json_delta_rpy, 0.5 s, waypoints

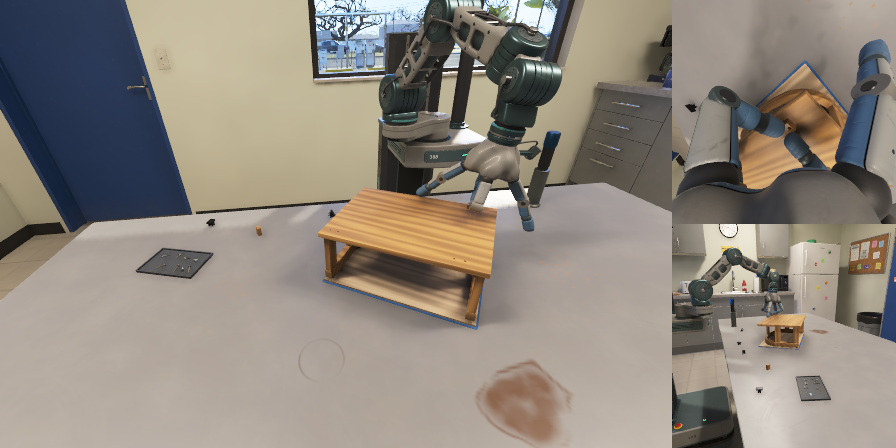R 580 -91 125, -9 -15 -98, 85 -53 0, 7, tips 0 -12 127, 114 0 146, 0 14 127, -114 0 146. Base. Camera 1139 -432 448, -86 7 -51, 10 99 -4

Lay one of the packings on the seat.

{"arm": {"position": {"x": -0.3, "y": -0.5, "z": -0.9}, "grip": 0.16, "thumb": {"thumb_x": 0.0, "thumb_y": -13.1, "thumb_z": 0.2}, "index": {"index_x": 5.0, "index_y": 0.0, "index_z": -4.0}, "middle": {"middle_x": 0.0, "middle_y": 12.6, "middle_z": -0.1}, "ring": {"ring_x": -5.0, "ring_y": 0.0, "ring_z": -4.0}}}
